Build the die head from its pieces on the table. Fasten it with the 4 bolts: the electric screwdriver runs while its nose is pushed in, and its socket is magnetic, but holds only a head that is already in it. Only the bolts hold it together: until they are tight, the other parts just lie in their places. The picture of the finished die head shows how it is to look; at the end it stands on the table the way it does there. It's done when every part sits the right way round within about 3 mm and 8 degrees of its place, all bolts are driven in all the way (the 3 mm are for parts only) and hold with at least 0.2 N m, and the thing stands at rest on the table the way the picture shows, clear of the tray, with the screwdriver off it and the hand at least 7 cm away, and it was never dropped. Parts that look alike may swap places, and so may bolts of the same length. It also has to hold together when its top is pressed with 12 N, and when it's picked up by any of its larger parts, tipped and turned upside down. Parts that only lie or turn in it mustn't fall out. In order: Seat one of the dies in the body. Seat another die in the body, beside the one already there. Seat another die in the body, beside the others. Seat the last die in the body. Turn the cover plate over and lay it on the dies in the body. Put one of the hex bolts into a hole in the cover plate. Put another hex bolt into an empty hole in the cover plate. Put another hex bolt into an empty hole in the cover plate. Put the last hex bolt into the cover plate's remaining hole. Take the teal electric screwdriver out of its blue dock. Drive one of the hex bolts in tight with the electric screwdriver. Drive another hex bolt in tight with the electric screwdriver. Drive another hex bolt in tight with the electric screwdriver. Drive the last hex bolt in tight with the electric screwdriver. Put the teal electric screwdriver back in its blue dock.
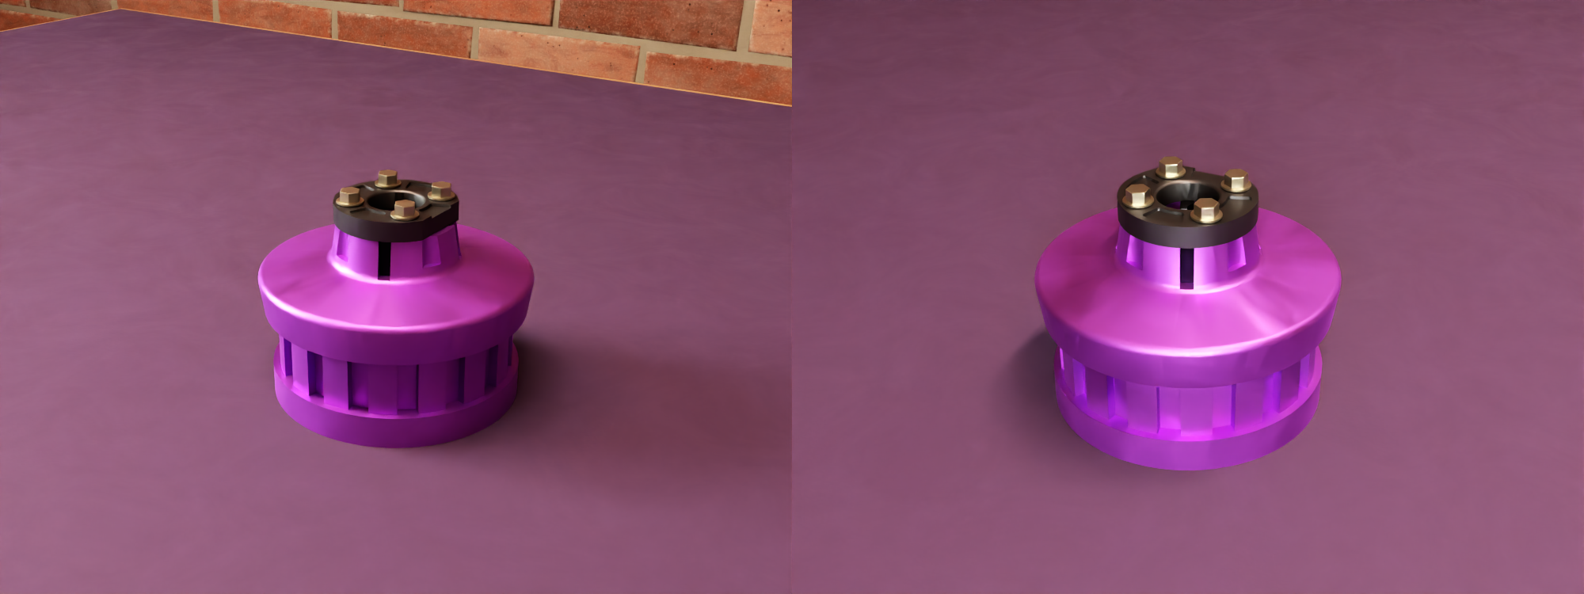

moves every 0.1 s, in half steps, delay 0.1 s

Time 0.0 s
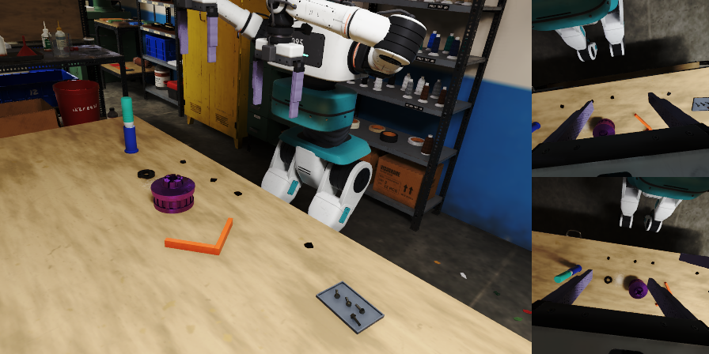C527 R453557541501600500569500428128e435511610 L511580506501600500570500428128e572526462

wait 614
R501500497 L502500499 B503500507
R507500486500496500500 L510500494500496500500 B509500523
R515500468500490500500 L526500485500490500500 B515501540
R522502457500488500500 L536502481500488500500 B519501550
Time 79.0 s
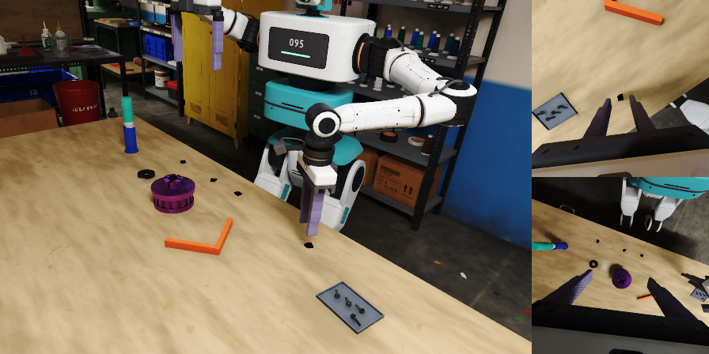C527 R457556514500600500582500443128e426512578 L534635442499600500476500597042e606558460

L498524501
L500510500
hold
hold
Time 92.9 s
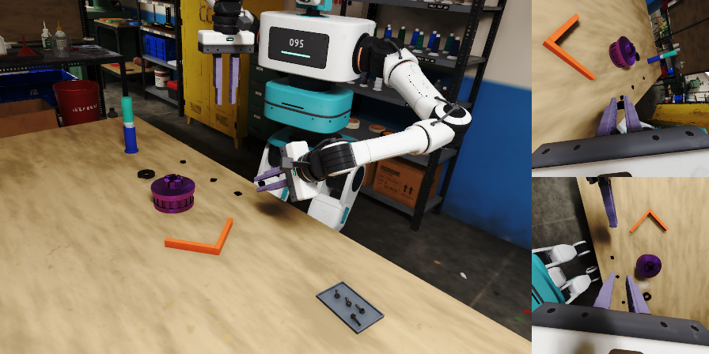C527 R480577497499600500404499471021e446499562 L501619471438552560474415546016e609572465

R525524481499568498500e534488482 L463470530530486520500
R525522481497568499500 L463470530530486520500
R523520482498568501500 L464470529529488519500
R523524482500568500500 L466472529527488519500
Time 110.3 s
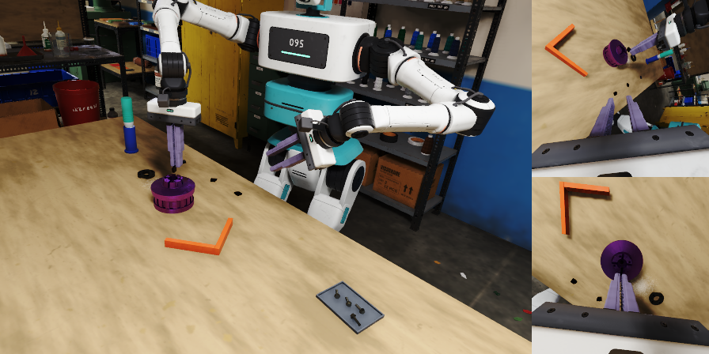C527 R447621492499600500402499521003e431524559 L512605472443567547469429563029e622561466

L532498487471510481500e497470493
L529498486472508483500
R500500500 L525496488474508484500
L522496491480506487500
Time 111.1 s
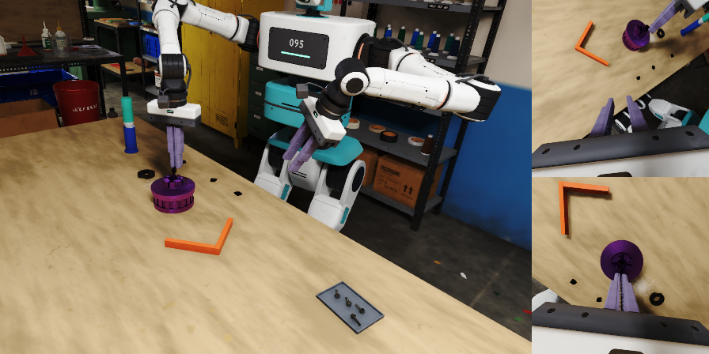C527 R447621492499600500402499521003e431524559 L522604467462589526465460585029e620554464

hold
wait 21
R500502500
R500506500500502500500
R500508500
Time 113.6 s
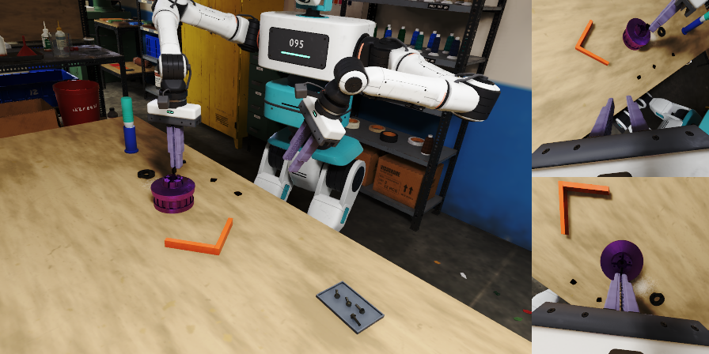C527 R447622492499600500402499522003e431524559 L522604467463589526465460585029e620554464

R498508501
R498506501
R500506500
R500506500
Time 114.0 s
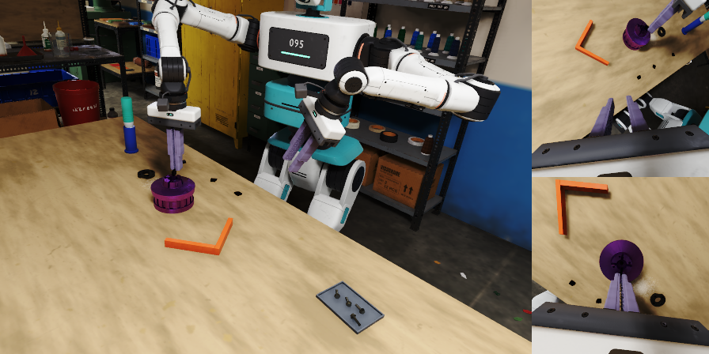C527 R447623492499600500402499522003e431525559 L522604467463589526465460585029e620554464

R500508500
hold
hold
hold
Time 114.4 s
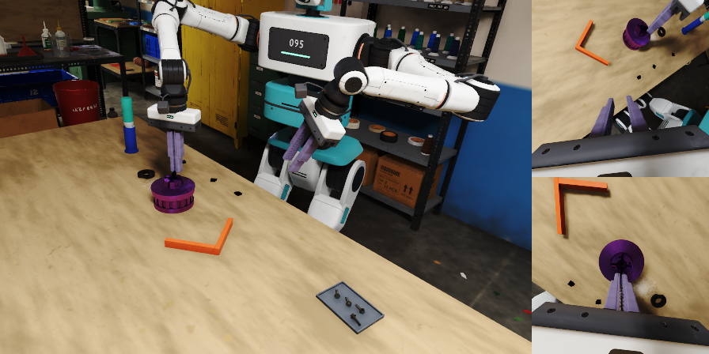C527 R447624492499600500402499522003e431525558 L522604467463589526465460585029e620554464

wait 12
R499502503
R500504504
R501506508
R502506510
R501506508
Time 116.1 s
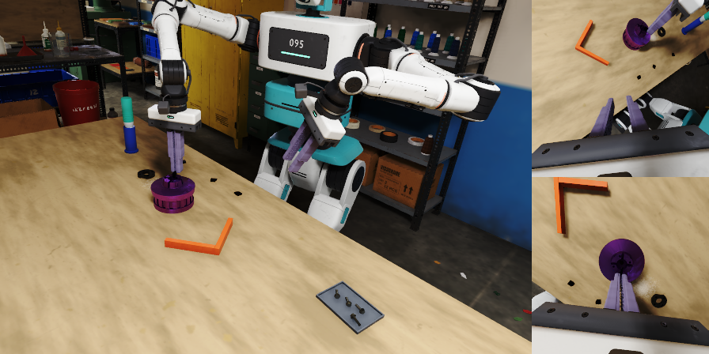C527 R447625493499600499402500522003e431525559 L522604467463589526465460585029e620554464

R500506506
R500508504e493512503
R499508503
R498506501
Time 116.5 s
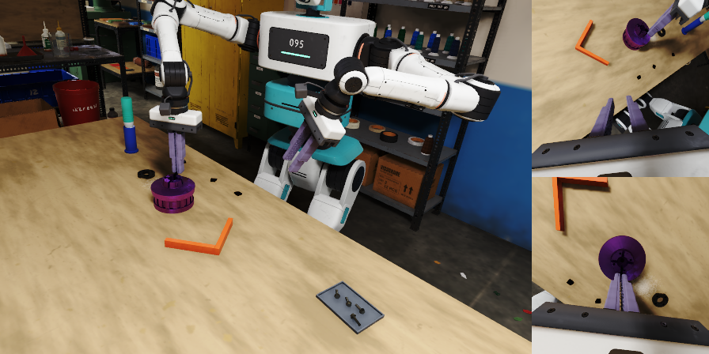C527 R447627495499600500402499522003e429527560 L522604467463589526465460585029e620554464

R500506500e496510501
hold
R498504501
hold
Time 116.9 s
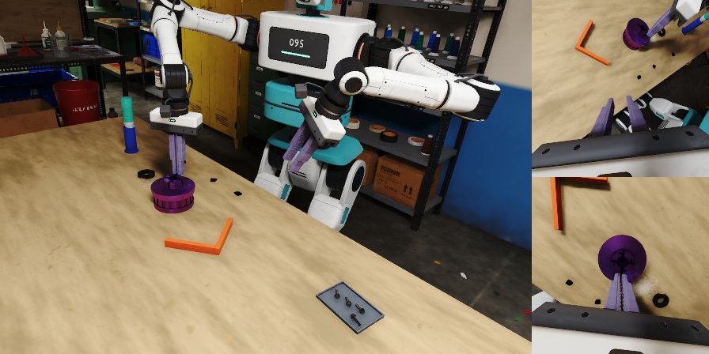C527 R447628495499600500402500522003e429528560 L522604467463589526465460585029e620554464

hold
L500500500
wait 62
R498502501500500500514
R498502501500500500508
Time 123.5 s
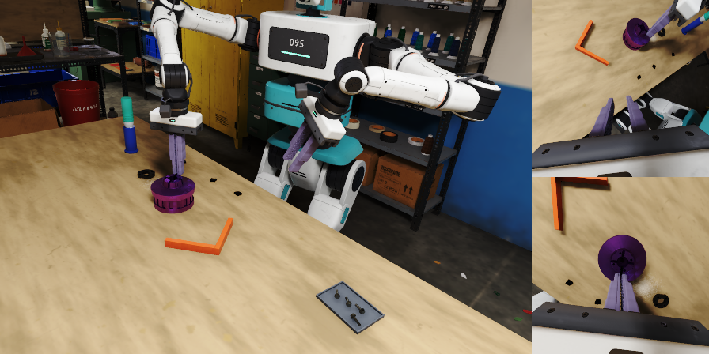C527 R447628495500600499402500522003e429528560 L522604467463589526465460585029e620554464

hold
hold
hold
hold
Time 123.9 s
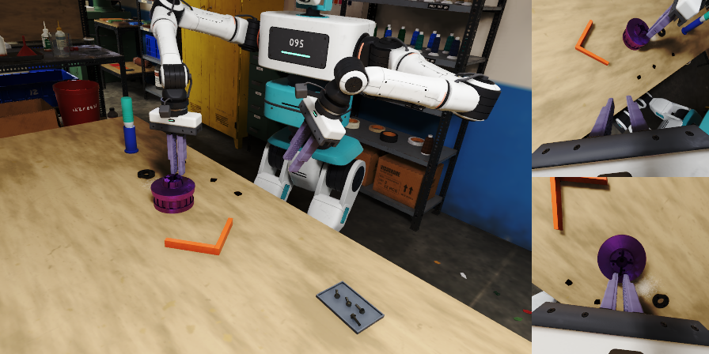C527 R447628495500600499402500522011e429528560 L522604467463589526465460585029e620554464

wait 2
R501498497
hold
R500500500500500500505
R500498500
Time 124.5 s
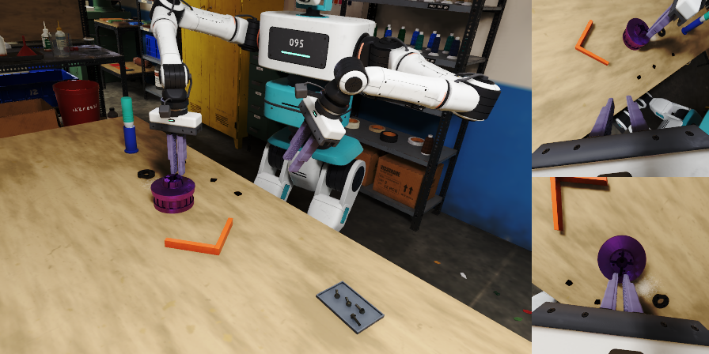C527 R447628494500600499402500522011e429528560 L522604467463589526465460585029e620554464

R500494500500500500514
R500490500
R500488500500500500507
R500482500500508500500
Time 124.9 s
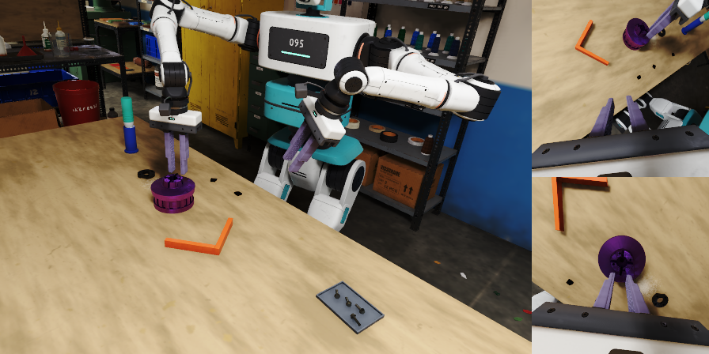C527 R447626494499600499402500522032e429527561 L522604467463589526465460585029e620554464

R502474499499520498511
R502464495499534498500
R503456490499546498514
R505452485499554498500
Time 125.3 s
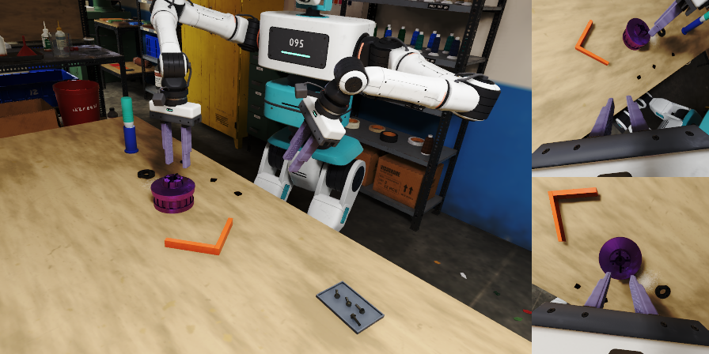C527 R448618493500600498411501545057e429523562 L522604467463589526465460585029e620554464

R507456480499560498506
R511482474497562499500
R511518474497562497500
R507542480499558496500
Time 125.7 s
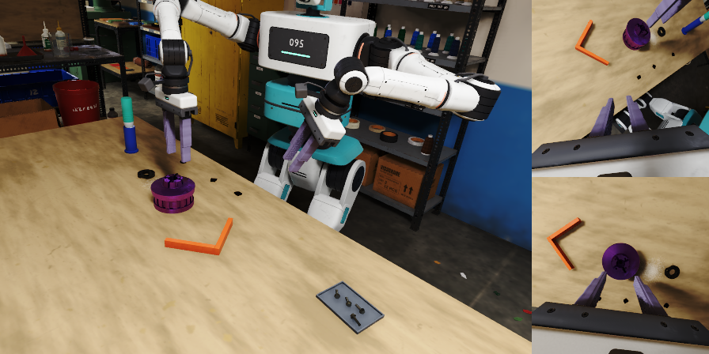C527 R450614488501600496441503581063e433521559 L522604467463589526465460585029e620554464

R504548488499550498500
R503542492497538499500e498524490
R502528495497528499505
R501516497500516500500
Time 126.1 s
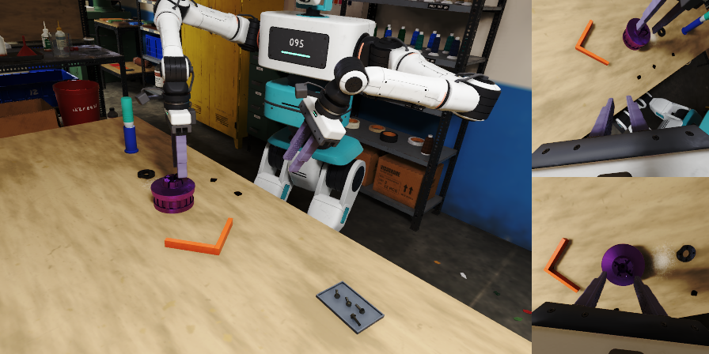C527 R450623486501600495469505595063e433525556 L522604467463589526465460585029e620554464

R502506499500506500500
hold
hold
hold
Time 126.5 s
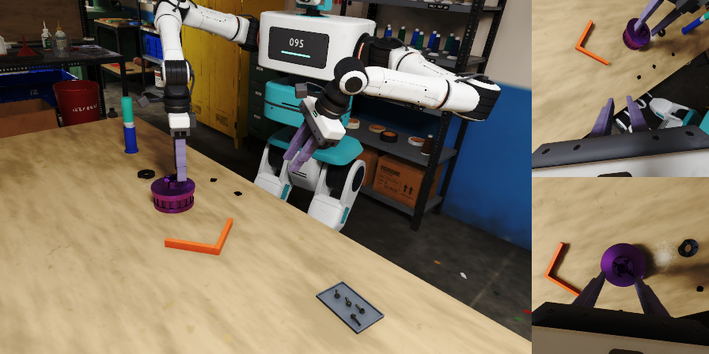C527 R451624486501600495472505596068e433526556 L522604467463589526465460585029e620554464

hold
hold
R500500500500500500503
hold
hold
R500500500500500500496
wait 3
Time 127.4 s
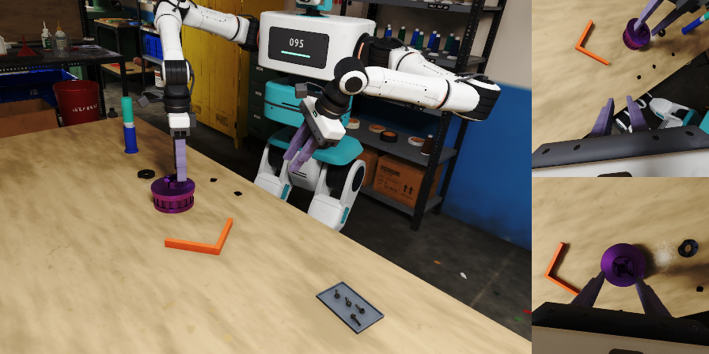C527 R451624486501600495472505596071e433525556 L522604467463589526465460585029e620554464

R500500500500500500504
R500500500500500500514
hold
hold
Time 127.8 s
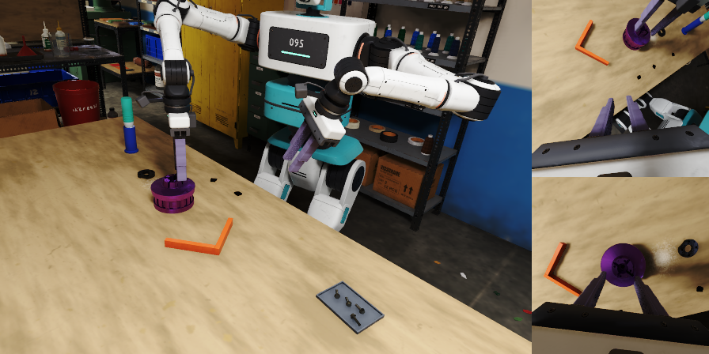C527 R451624486501600495472505596078e433525556 L522604467463589526465460585029e620554464

R500500500500500500488
hold
hold
hold
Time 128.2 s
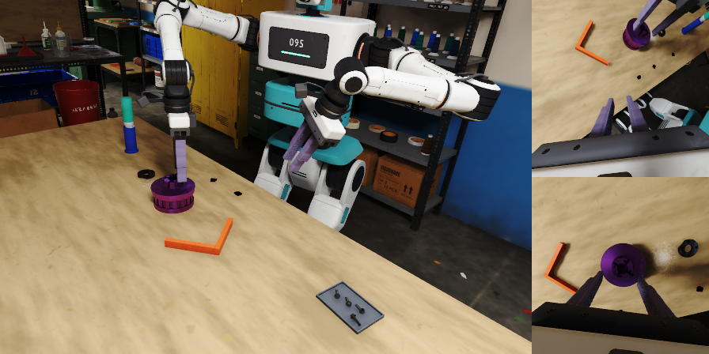C527 R451624486501600495472505596067e433525556 L522604467463589526465460585029e620554464

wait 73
R500502500
R499504498
R499508498
R500508500
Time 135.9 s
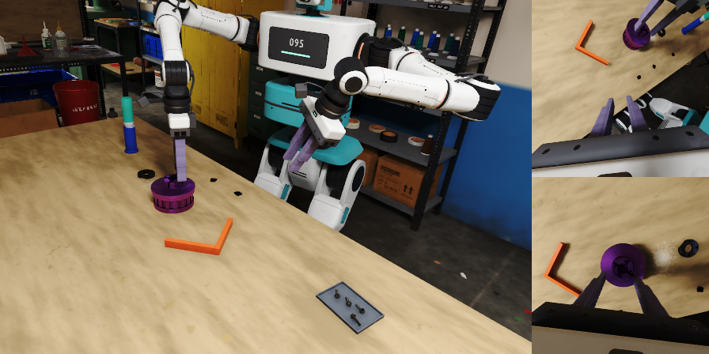C527 R451625485501600495472505596066e433526555 L522604467463589526465460585029e620554464

R500508500
R500510500
R500508500
R499504498
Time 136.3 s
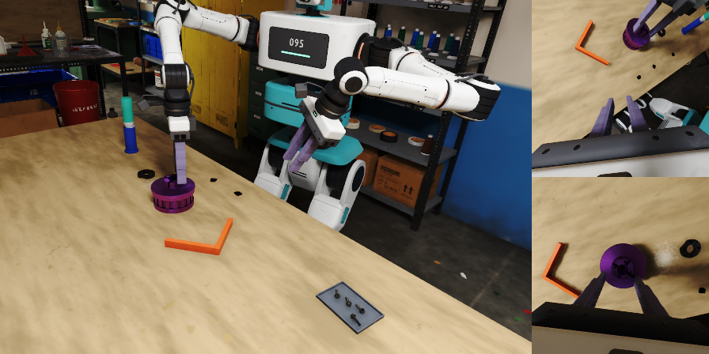C527 R451627485501600495472505596066e433527555 L522604467463589526465460585029e620554464

R500500496 L495504504499494498504
R500500494 L487510512500482496500
L478518522503468492500
R499500498 L469524530506454487500
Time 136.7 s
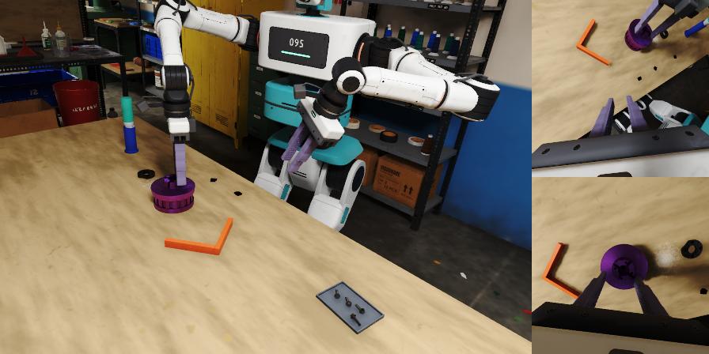C527 R450627484501600495472505596066e434528554 L520605469462590523456461581029e618555464

R499498498 L462526535505444485500
R499496498 L461530537504440483500
R499492498 L461532537506436483500
R499492498 L461532537507436484500
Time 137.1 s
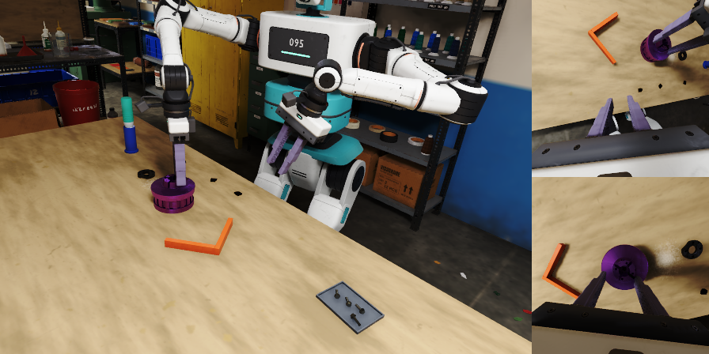C527 R450627484501600495472505596066e434528554 L514611476465593513426465557033e610556461

R499494496 L459534538507436484500
R500496494 L460534540506436483505
R500500494 L460532540506436483500e402510498
R499504496 L461532542506436483500
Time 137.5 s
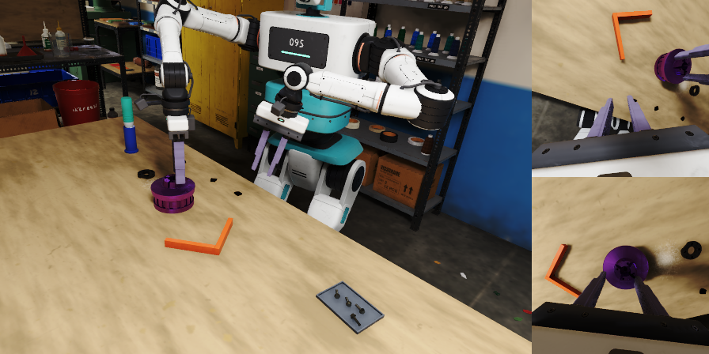C527 R450625483501600495472505596066e434527554 L505618485474597502404474513033e591559458

R499504496 L461530542506436483500
R499504498 L461530543507436484500
L463532543507438484500
R499502498 L463532543507440484500
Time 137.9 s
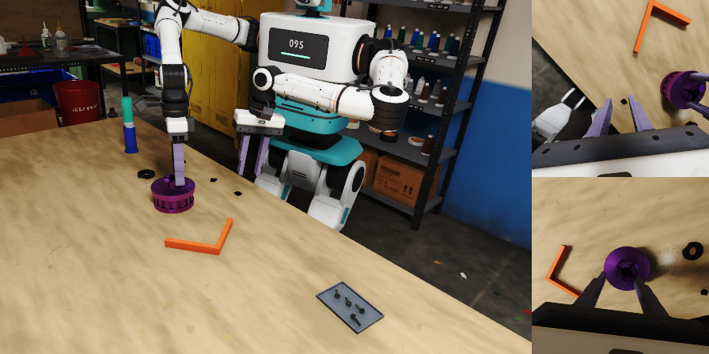C527 R450626483501600495472505596066e435528553 L496625495488599498407488465038e569563461

L467534537505446485500
R499500498 L477540524503462490503
R499502496 L487540512502478495500
R500500496 L494538507502490499500
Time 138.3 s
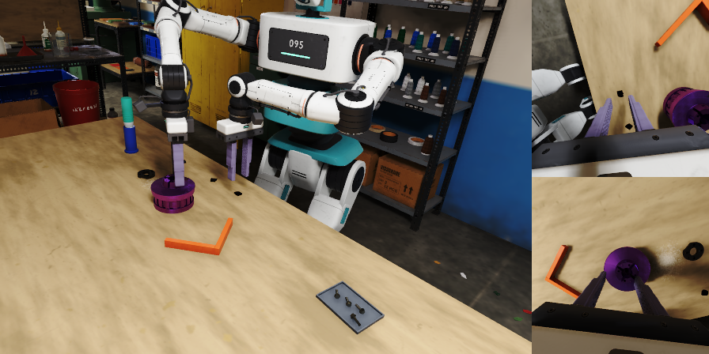C527 R450626482501600495472505596066e435529553 L489634504500600499429500430038e554569469

R500500496 L497528503
R499500496 L498512501500500500495
R499500496 L500502500
R500500496
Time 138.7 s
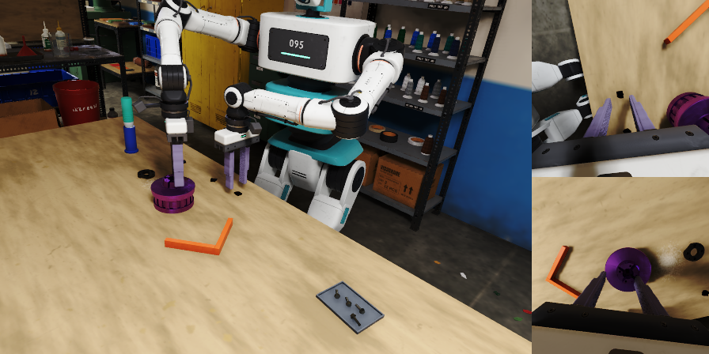C527 R450626481501600496472505596066e435529553 L488639505501600500431501428041e554571470

R500500496 L500500500501500502505
R500500496 L500500500
R499500496
hold
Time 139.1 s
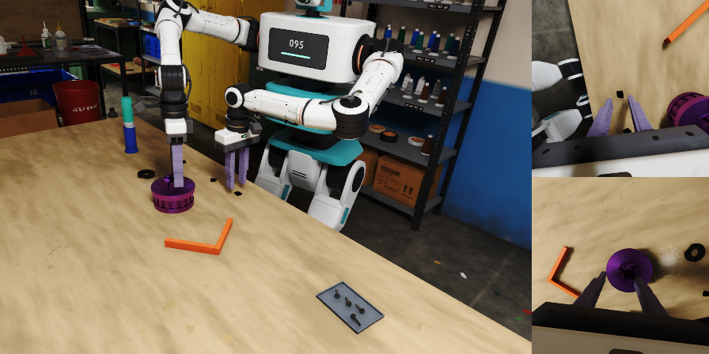C527 R450626481501600496472504596066e436530552 L489639505500600500431500428036e554571470

R499500498498500501500
R501500502
R501498504
R502494506
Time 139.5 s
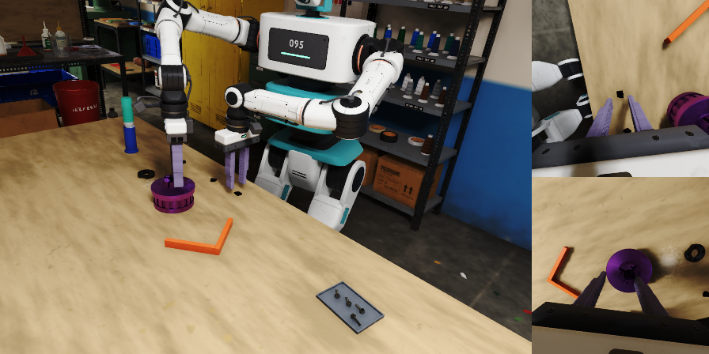C527 R450626481501600495472505596066e435529553 L489639505500600500431501428036e554571470

R502492510
R503490514
R501488519500500500497
R499488529500500500507
